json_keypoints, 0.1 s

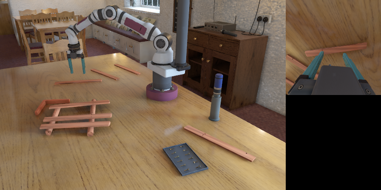R 345 -410 73, -4 -7 -100, 83 -55 0, 66. Camera 664 1038 550, -43 -81 -41, -88 47 -1
{"arm": {"points": [349.5, -401.7, 193.0, 309.0, -386.1, 73.2, 380.4, -433.2, 73.5]}}

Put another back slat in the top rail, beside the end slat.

{"arm": {"points": [348.3, -407.2, 184.1, 322.6, -388.7, 63.8, 364.8, -438.9, 65.0]}}
